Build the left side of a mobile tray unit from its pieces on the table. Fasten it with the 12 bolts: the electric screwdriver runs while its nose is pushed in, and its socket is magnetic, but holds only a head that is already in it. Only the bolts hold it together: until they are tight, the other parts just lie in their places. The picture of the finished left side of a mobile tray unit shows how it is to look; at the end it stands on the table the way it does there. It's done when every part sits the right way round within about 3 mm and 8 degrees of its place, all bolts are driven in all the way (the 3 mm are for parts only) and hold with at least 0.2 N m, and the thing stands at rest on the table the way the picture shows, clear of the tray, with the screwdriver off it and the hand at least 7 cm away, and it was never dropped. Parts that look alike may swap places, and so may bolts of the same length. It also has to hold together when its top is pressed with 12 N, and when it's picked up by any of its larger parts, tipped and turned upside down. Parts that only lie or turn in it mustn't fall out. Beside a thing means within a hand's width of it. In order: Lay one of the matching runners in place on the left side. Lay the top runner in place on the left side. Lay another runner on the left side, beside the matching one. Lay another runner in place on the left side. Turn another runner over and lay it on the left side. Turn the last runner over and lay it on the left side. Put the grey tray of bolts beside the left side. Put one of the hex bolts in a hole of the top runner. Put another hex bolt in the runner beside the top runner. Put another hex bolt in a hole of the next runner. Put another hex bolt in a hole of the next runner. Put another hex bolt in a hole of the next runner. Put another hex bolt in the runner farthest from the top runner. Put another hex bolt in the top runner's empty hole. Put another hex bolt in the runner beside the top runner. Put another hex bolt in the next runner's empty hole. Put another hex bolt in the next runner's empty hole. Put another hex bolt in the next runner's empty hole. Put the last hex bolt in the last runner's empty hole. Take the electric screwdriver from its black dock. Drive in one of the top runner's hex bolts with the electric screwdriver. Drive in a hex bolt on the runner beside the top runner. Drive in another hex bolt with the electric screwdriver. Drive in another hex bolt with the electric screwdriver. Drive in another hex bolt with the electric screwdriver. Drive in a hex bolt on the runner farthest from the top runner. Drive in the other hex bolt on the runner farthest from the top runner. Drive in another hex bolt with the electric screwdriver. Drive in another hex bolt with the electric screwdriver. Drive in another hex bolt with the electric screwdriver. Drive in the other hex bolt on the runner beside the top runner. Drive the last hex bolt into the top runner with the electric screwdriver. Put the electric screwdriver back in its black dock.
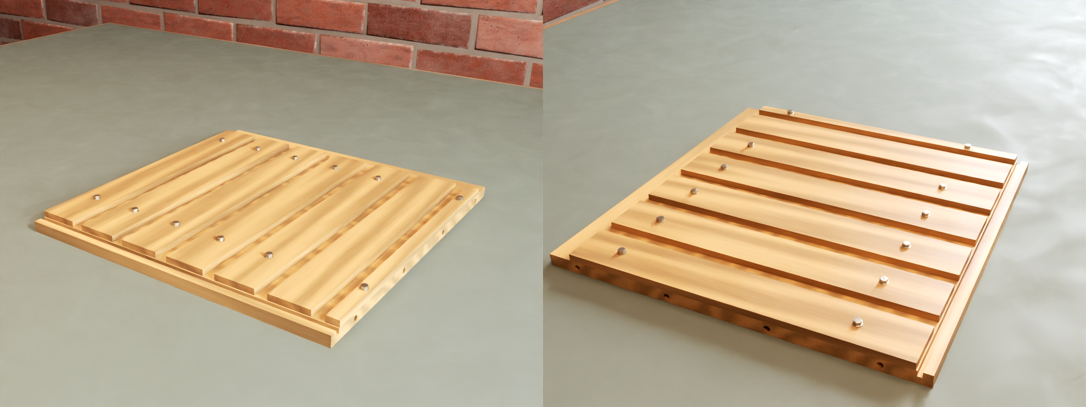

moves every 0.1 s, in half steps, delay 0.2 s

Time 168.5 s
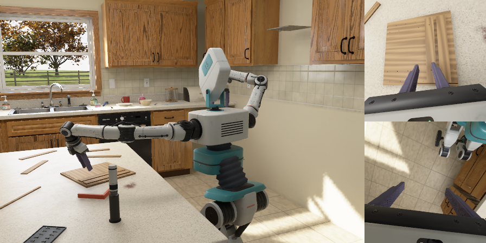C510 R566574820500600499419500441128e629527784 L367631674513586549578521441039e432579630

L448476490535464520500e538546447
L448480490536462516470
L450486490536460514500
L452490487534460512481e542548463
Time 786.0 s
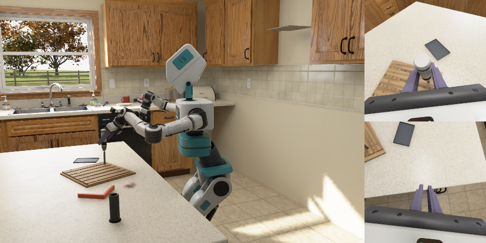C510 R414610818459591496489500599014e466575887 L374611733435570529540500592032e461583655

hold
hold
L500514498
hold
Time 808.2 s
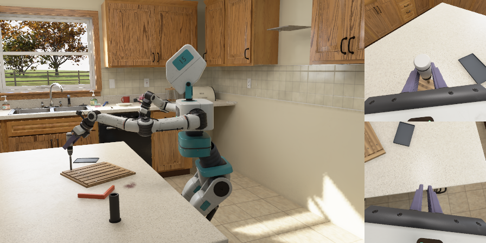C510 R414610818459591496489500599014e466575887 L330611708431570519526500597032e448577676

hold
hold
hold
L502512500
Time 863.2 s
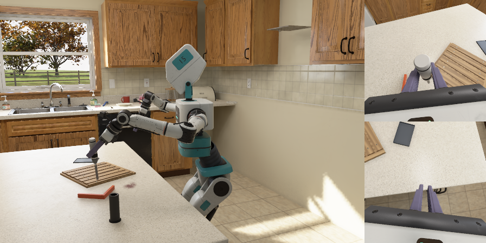C510 R414610818459591496489500599014e466575887 L386602631431571510497483599032e505576626

L544468398496456496500
L547468400494456497500
L547470402494456497500
L549470402496456496500
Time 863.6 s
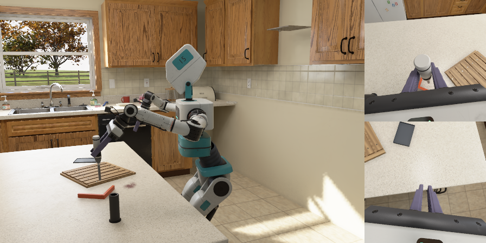C510 R414610818459591496489500599014e466575887 L396596609434573484464487592032e511573625

L547470402496454496500
L547468404494454497500
L549468406494456497500
L551468403494456497500
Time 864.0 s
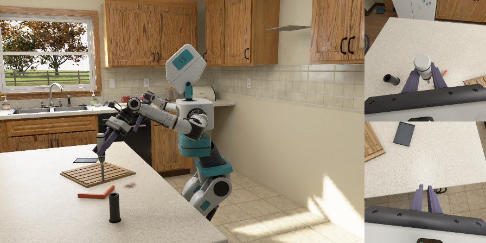C510 R414610818459591496489500599014e466575887 L407589587446574460434492575032e510572625

L549468404494456497500e472484505
Re498504498 L549470406494456497500
L552470407494456497500e459482511
L549476416493458495500
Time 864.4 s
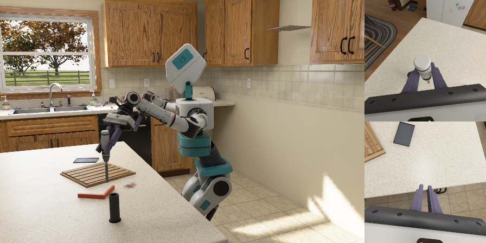C510 R414610818459591496489500599014e466575887 L418582565464573442413496548032e504570626

L542484429494464497500
L528506450496476498500
L513526474498488498500
L505532489498496498500
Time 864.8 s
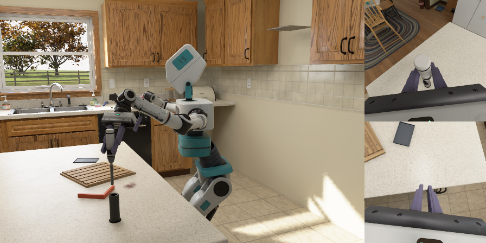C510 R414610818459591496489500599014e466575887 L427580549483572433403499523032e496566629

L502526498
L500516502500500500500
hold
hold
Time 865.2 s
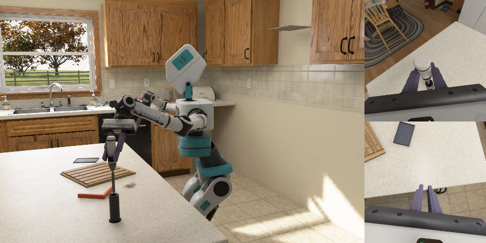C510 R414610818459591496489500599014e466575887 L428586547485571431402500521032e498568628

hold
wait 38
L500500500
L502504500
L502512502
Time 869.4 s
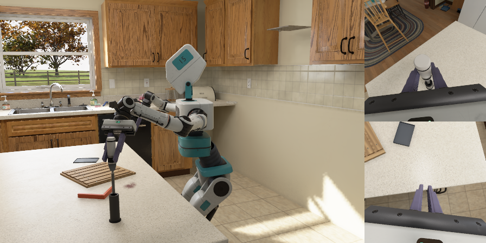C510 R414610818459591496489500599014e466575887 L428586547485571432402500521032e498569628

L502520502
L500530500
L500542500
L500550500
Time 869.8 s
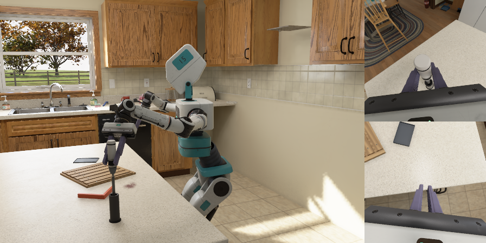C510 R414610818459591496489500599014e466575887 L428591547485571432402500521032e500570627

L502552500
L502548500
L500542502500500500500
L500536502
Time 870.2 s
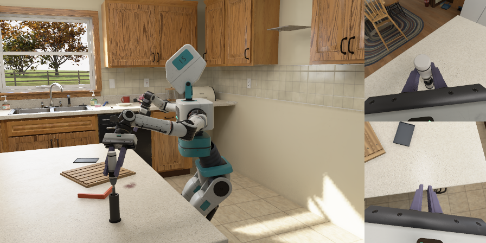C510 R414610818459591496489500599014e466575887 L428603547485571431402500521032e503574626

L500530502
L500524502
L500518502
L502514502
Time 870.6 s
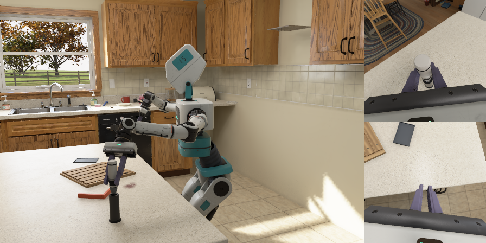C510 R414610818459591496489500599014e466575887 L428611547485571431402500521032e505576626

L502512502
L500508502
L500504500
L502502500
